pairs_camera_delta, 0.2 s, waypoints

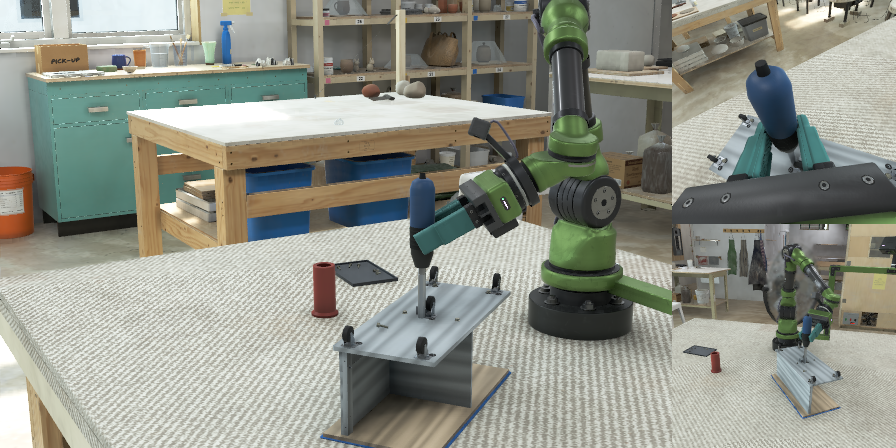R 115 17 1248, -87 50 6, -6 -23 97, 32. Camera 540, -2 -97 -23

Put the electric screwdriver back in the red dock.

position x=-1 y=+4 z=+2 rotation rx=+0.2 ry=+0.1 rz=-0.4 grip=-10
